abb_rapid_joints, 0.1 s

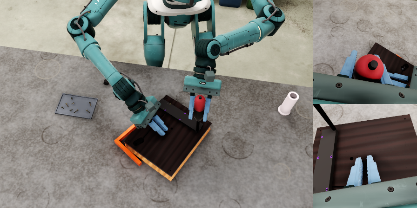R joints 70 43 -76 77 -82 44 -32, 626 -161 826, 42 58 -69, 81 -58 1, 11. L joints 87 4 -77 67 -135 67 46, 666 -57 975, 73 -19 -66, -31 -95 -7, 33. Torso joints 297. Base. Camera 1154 -239 1830, -54 6 -84, 10 100 0
T_ROB_R: MoveAbsJ [69.8,43.2,-76.5,76.7,-82.0,44.3,-32.3], vmax, fine, tool0;
T_ROB_R: g_MoveTo 10.9;
T_ROB_L: MoveAbsJ [87.0,4.2,-77.2,67.5,-134.7,67.2,46.3], vmax, fine, tool0;
T_ROB_L: g_MoveTo 33.3;
Set_torso [296.9];
Set_base [0.0,0.0,0.0];

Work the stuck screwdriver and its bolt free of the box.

T_ROB_R: MoveAbsJ [69.3,42.4,-77.1,75.4,-82.2,44.7,-32.8], vmax, fine, tool0;
T_ROB_R: g_MoveTo 11.0;
T_ROB_L: MoveAbsJ [86.5,4.1,-76.8,67.0,-134.6,65.9,46.8], vmax, fine, tool0;
T_ROB_L: g_MoveTo 10.2;
